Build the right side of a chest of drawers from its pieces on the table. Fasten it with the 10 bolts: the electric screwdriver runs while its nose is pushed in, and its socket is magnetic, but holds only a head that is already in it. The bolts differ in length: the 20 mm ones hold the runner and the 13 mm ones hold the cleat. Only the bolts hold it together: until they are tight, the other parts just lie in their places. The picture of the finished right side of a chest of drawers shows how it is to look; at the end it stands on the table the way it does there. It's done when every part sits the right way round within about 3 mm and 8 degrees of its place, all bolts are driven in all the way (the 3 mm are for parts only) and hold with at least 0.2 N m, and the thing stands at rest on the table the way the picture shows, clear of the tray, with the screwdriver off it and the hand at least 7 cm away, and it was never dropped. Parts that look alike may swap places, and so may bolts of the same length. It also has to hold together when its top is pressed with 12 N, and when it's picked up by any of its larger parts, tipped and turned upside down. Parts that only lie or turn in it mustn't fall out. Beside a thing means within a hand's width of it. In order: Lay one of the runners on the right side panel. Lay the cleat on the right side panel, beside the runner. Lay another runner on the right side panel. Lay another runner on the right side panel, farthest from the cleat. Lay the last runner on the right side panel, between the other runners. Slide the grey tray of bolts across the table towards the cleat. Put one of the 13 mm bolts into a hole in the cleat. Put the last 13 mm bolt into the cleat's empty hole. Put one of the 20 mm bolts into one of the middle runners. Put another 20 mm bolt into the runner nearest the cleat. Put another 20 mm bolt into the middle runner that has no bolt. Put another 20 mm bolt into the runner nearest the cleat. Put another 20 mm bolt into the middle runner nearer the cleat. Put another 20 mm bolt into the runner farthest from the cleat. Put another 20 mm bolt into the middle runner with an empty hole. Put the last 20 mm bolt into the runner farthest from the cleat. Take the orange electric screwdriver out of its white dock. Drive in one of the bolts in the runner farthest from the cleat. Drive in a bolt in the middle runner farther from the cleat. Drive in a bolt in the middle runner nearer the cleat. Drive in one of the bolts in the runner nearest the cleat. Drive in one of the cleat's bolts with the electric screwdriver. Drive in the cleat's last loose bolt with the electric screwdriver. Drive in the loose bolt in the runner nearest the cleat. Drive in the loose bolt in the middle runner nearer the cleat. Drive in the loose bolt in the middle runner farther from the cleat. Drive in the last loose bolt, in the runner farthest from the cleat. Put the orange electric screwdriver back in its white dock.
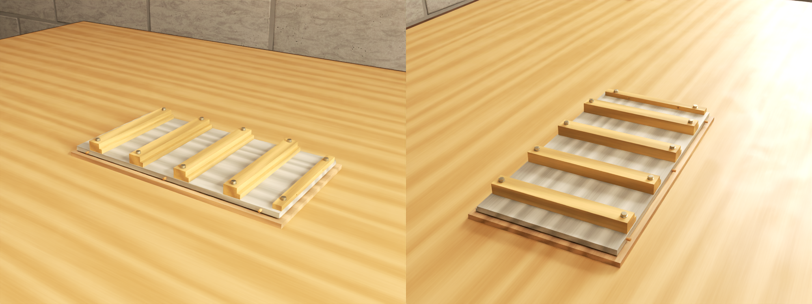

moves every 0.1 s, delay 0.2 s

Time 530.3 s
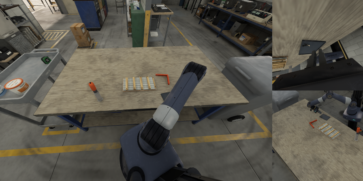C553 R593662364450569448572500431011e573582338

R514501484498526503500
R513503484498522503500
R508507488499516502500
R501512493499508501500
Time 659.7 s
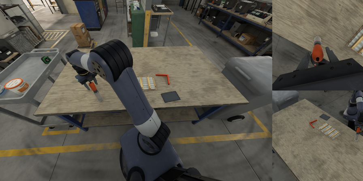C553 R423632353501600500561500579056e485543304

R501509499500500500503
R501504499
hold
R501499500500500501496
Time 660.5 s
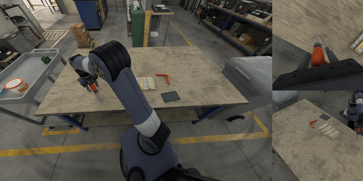C553 R422637353500600500561500579055e483544306

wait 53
R501499499500500500460
R501499499500500500460
R501499500500500500460
R501499500500500500460
R501500499500500500490
R501499499500500500490
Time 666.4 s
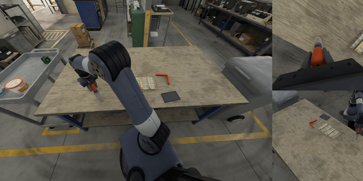C553 R423637353500600500561500579035e483544306

R500496499499500500490
R500488499
R500477499500500501500
R501464500
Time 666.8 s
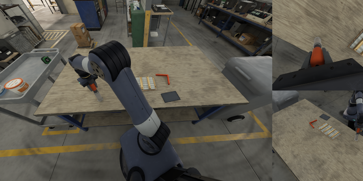C553 R423637353501600500561500579034e483544306

R502454500
R501449501
R502451502
R510458505500502500500
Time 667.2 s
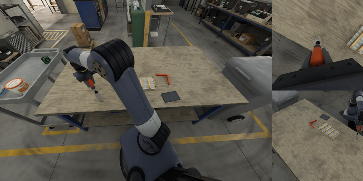C553 R422623353500600500561500579034e487542303

R521468510500506500500
R534485516500511500500
R543498520500514500500
R548504521500517500500
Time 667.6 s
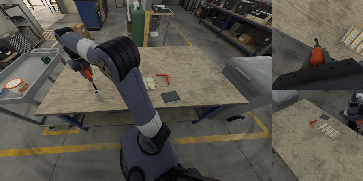C553 R427605356500600500565500576034e491539302

R546506519500519500500
R544508517500520499500
R543509518500520499500
R543510519501520500500
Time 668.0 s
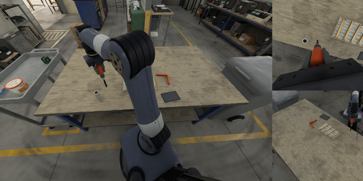C553 R445607364500600499581501558034e500536302

R543511519501519500500
R544513519500517500500
R543517519500516500500
R536520516500512499500
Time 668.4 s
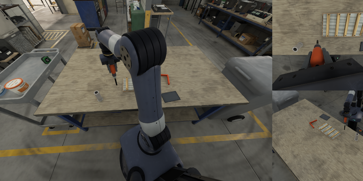C553 R463612373500600500595500532034e506535303

R526521511500507499500
R514520506500504500500
R505515501
R501506499
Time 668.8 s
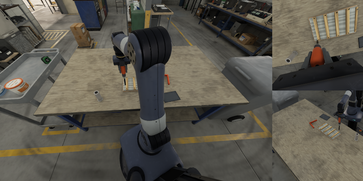C553 R478621380500600499599500514034e510535307

hold
hold
hold
hold
hold
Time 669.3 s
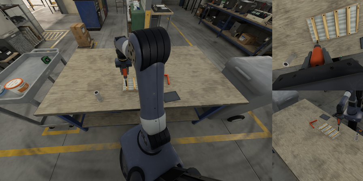C553 R480625381500600499599500513034e510536308

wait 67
R501499499
R501501496
R501503492
R500503493
R500504496
R501504498
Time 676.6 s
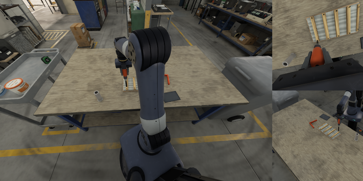C553 R480626379500600499599500513034e510536307

R501504499
R501504499
R500504499
R500503499
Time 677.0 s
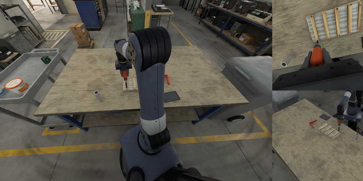C553 R480628378500600499599500513034e510536307

R501503500
R501504499
hold
R500503499
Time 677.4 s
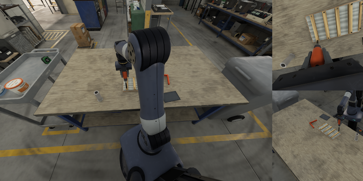C553 R480630378500600500599500513034e510536308

hold
R501502500
R501503500500500500500
hold
